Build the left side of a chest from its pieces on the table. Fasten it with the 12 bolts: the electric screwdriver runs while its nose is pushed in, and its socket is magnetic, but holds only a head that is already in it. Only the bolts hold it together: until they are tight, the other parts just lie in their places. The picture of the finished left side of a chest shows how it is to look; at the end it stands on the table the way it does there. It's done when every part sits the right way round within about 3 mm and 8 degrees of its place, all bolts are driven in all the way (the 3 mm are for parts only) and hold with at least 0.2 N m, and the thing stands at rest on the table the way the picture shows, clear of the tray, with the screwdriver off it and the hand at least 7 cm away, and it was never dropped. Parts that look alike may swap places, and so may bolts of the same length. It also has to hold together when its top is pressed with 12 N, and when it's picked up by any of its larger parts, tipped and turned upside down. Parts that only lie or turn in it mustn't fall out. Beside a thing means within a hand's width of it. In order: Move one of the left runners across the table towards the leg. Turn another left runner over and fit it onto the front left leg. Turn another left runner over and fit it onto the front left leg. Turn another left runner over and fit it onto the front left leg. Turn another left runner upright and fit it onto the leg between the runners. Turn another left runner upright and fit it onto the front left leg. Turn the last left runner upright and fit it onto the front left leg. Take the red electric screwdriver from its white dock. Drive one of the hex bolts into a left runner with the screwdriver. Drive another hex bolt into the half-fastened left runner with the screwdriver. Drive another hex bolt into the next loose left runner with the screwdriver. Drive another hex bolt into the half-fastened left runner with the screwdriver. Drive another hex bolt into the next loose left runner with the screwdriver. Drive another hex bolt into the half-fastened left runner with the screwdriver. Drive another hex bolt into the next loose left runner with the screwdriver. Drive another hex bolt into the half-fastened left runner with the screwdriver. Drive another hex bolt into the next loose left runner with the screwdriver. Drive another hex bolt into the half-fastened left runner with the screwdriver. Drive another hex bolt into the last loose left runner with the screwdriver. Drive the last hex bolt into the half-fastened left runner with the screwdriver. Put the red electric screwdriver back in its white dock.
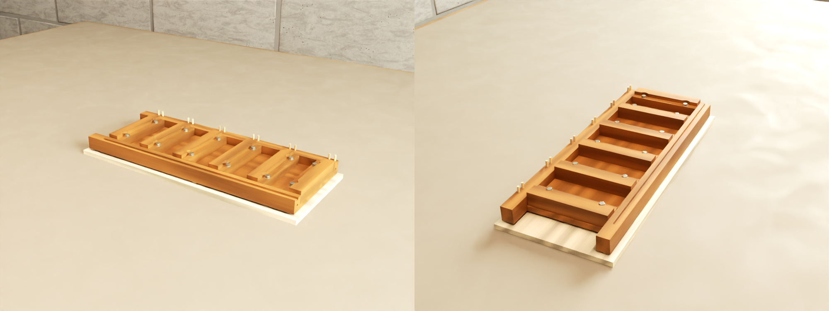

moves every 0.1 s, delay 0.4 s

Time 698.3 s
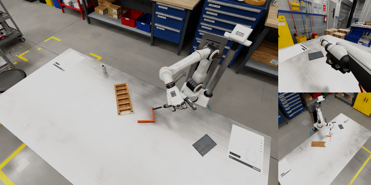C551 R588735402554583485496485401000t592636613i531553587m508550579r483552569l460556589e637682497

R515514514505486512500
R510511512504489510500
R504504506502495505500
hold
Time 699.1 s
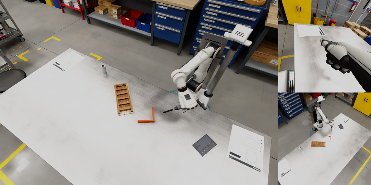C551 R601749415526596513533504406000t592636613i531553587m508550579r483552569l460556589e643683505

R506508511503490510500
R507510514504488512500
R505510514504487512500
R503509514504486512500
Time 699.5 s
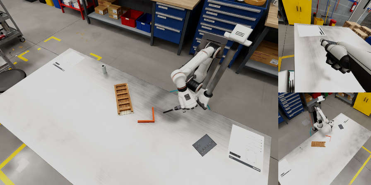C551 R601749415526596513533504406000t592636613i531553587m508550579r483552569l460556589e643683505

R501507513504486512500
R499506512504486512500
R498505512503486511500
R496504511503486511500
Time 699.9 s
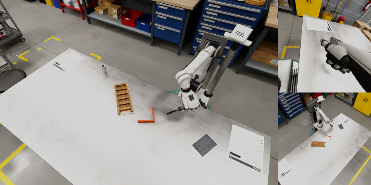C551 R603754421508597522547515413000t592636613i531553587m508550579r483552569l460556589e645684509

R495503508503487511500
R494502507504487511500
R493501507504486512500
R493499504503486511500
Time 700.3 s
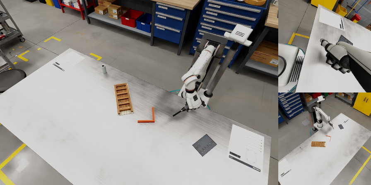C551 R601757427486595527561530427000t592636613i531553587m508550579r483552569l460556589e645685514

R495497501502486510500
R499495496502485510500
R505495491502484509500
R508494486501484508500
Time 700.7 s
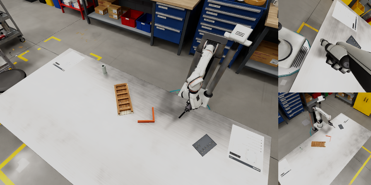C551 R597758430464589528568546443000t592636613i531553587m508550579r483552569l460556589e643686517

R508494484501484507500
R507493483501484506500
R507492481500484506500
R509493479501484507500
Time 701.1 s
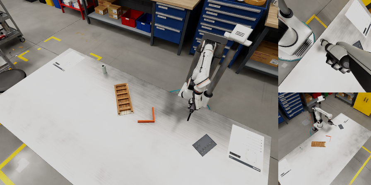C551 R595756428445581521571559461000t592636613i531553587m508550579r483552569l460556589e639686519

R510495477502484507500
R504497479502485508500
R494497483502487510500
R486497487503488511500
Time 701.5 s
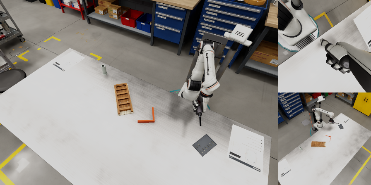C551 R597753419433573508571568481000t592636613i531553587m508550579r483552569l460556589e634685516

R483496489504488512500
R482495490504489513500
R482496490505489513500
R483496489505489512500
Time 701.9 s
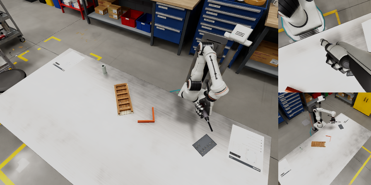C551 R598751409422563495563578500000t592636613i531553587m508550579r483552569l460557589e631683510

R484495488506489512500
R486496486506489512500
R487497485506489512500
R489497484507489512500
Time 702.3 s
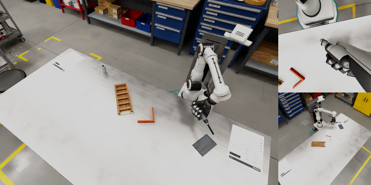C551 R589748403413547485545588517000t592636613i531553587m508550579r483552569l460557589e630682505

R492498482508490512500
R495500483508491510500
R496503486507492507500
R498505490505494505500
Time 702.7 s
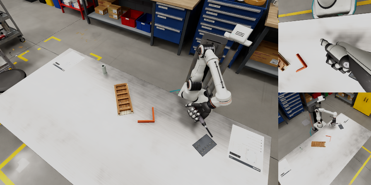C551 R582746396409532473523592532000t592636613i531553587m508550579r483552569l460557589e630682500

R499507494504497503500
R500506497503498501500
R500506499502499499500
R500503500501500498500
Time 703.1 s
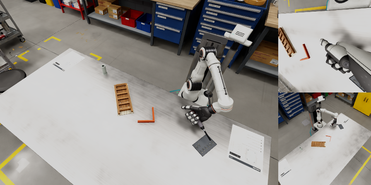C551 R580746388409521464502589546000t592636613i531553587m508550579r483552569l460557589e630681492

hold
hold
R500499501500500498500
hold
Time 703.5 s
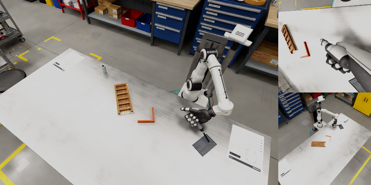C551 R580749385410519462497586550000t592636613i531553587m508550579r483552569l460557589e631681488

hold
hold
hold
hold
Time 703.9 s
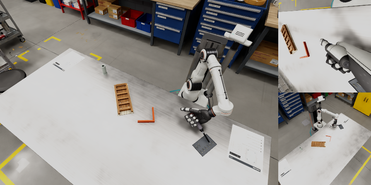C551 R580749385410520462498586551000t592636613i531553587m508550579r483552569l460557589e631681488

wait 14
R500500500
R500501499
R501502499
R501501498
R502500498
R502499498
R501499499
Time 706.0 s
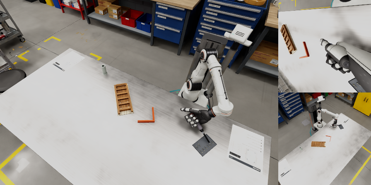C551 R580750385410520462498586551000t592636613i531553587m508550579r483552569l460557589e631682487

R500500499
R500500499
hold
R501499500
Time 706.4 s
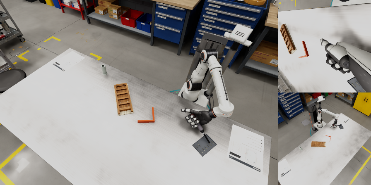C551 R581750384410520462498586551000t592636613i531553587m508550579r483552569l460557589e631682486

R501500499
R501500499
R501500499
R501499499
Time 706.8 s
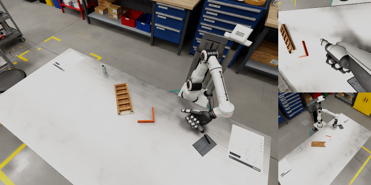C551 R581751383410520462498586551000t592636613i531553587m508550579r483552569l460557589e631682485

R501499499
R501499499
R500499499
R500499499
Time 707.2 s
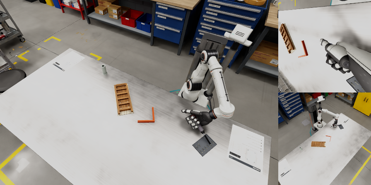C551 R581751382410520462498586551000t592636613i531553587m508550579r483552569l460556589e631682484

hold
R501498500
hold
hold
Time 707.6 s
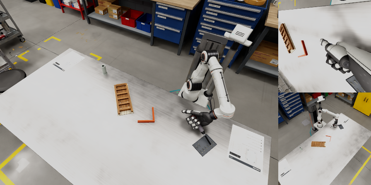C551 R582751381410521462498586551000t592636613i531553587m508550579r483552569l460557589e632682483

R499498501
R500497500
R500496500
hold
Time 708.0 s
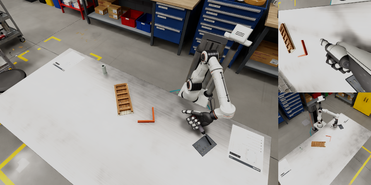C551 R582751381410521462498586551000t592636613i531553587m508550579r483552569l460557589e632682483

R500498501
R500498501
R499498502
R498498503500500499500
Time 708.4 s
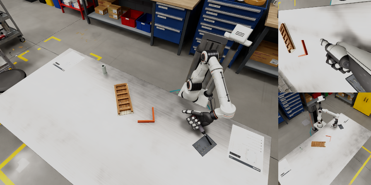C551 R582750381410521462498586551000t592636613i531553587m508550579r483552569l460557589e632682483

R497498505
R497498505
R498498504
R499499503
R499499503
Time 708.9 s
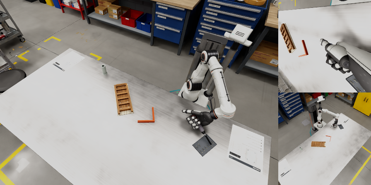C551 R582750381410520462498586551000t592636613i531553587m508550579r483552569l460557589e632682484

hold
hold
hold
hold
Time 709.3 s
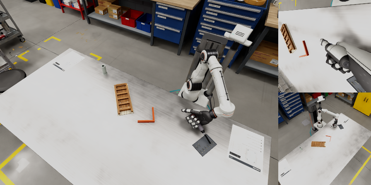C551 R581749383410520462498586551000t592636613i531553587m508550579r483552569l460557589e631682485

hold
hold
hold
hold
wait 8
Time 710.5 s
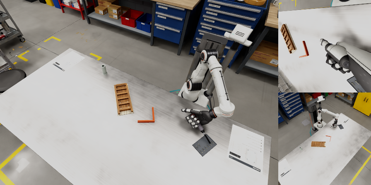C551 R581749383410520462498586551000t592636613i531553587m508550579r483552569l460557589e631682485

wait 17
R498492499498499499500
R496483497497498500500
R493477494496495503500
R489476490497492506500
R488475488498491508500
R488474487498491509500
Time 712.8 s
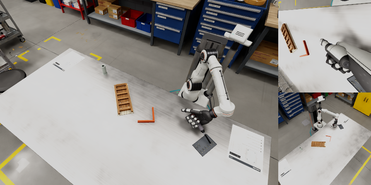C551 R581747382410519461497587550000t592636613i531553587m508550579r483552569l460557589e631682486

R484474491499491510500
R477474497500492510500
R469479510500497508500
R463486524500503505500
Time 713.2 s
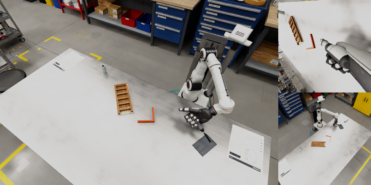C551 R576734376414506449479587545000t592636613i531553587m508550579r483552569l460557589e631681491

R461490532500506503500
R461491534500507502500
R463492535501508502500
R462492535501509502500
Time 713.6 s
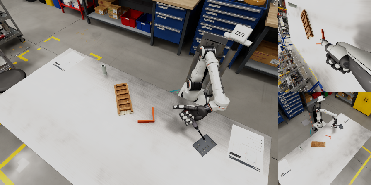C551 R565726378417496444466583544000t592636613i531553587m508550579r483552569l460557589e630681496

R462492535501509502500
R461492534502509503500
R460488530503508505500
R459483526505506507500
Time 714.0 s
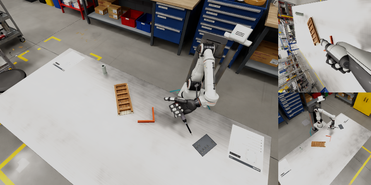C551 R548722393413491452466581548000t592636613i531553587m508550579r483552569l460557589e632682504

R458480525507504508500
R458481525508504508500
R458481524509504507500
R458481523510504507500
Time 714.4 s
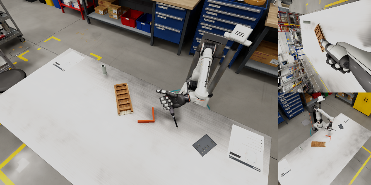C551 R529716408409485461464575555000t592636613i531553587m508550579r483552569l460557589e635682506

R458481521510504507500
R457481519511504507500
R454482518513504506500
R453483518513503505500
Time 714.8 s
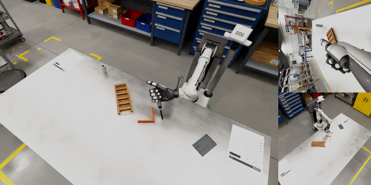C551 R512708417410479462458563565000t592636613i531553587m508550579r483552569l460557589e637682504

R453486520511504504500
R455489523509506503500
R455493526507507502500
R456495528505507501500
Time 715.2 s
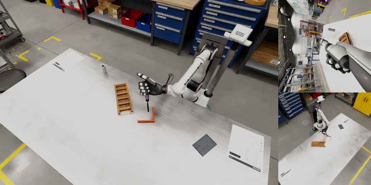C551 R493700425411476461454545577000t592636613i531553587m508550579r483552569l460557589e634682497

R457495527504507501500
R457494527503508501500
R458494523505506501500
R460493518507503501500
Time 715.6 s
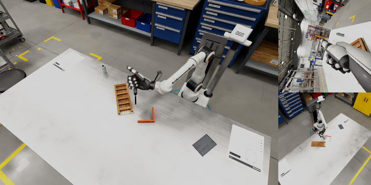C551 R472696435410477464458531585000t592636613i531553587m508550579r483552569l460557589e626681490

R468494505510500501500
R479496491513497500500
R487500482514494499500
R491503480514493499500
